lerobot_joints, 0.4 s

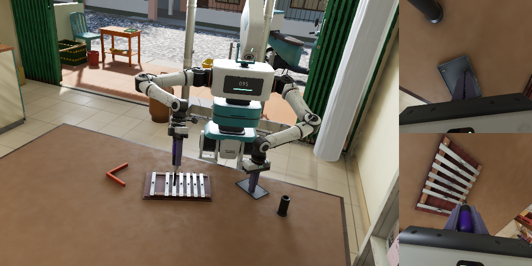R joints 84 65 -88 111 -110 71 -65, 521 -307 925, 39 3 -92, 84 41 37, 30. L joints 71 20 -91 83 -107 80 89, 476 71 775, 0 0 -100, 42 -91 0, 2. Torso joints 366. Base. Camera 1704 -251 1703, -89 3 -46, -2 100 9
{"right_j1.pos": 83.9, "right_j2.pos": 65.3, "right_j3.pos": -87.7, "right_j4.pos": 111.2, "right_j5.pos": -109.6, "right_j6.pos": 71.0, "right_j7.pos": -65.2, "right_grip.pos": 24, "left_j1.pos": 70.7, "left_j2.pos": 20.1, "left_j3.pos": -91.3, "left_j4.pos": 82.8, "left_j5.pos": -107.0, "left_j6.pos": 79.9, "left_j7.pos": 88.9, "left_grip.pos": 2, "t1.pos": 366.1, "forward.pos": 0.0, "left.pos": 0.0, "turn_left.pos": 0.0}

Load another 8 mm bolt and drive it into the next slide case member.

{"right_j1.pos": 85.6, "right_j2.pos": 64.7, "right_j3.pos": -85.9, "right_j4.pos": 111.5, "right_j5.pos": -106.6, "right_j6.pos": 74.0, "right_j7.pos": -62.0, "right_grip.pos": 16, "left_j1.pos": 72.6, "left_j2.pos": 21.2, "left_j3.pos": -90.3, "left_j4.pos": 85.4, "left_j5.pos": -105.9, "left_j6.pos": 81.6, "left_j7.pos": 88.8, "left_grip.pos": 0, "t1.pos": 366.2, "forward.pos": 0.0, "left.pos": 0.0, "turn_left.pos": 0.0}
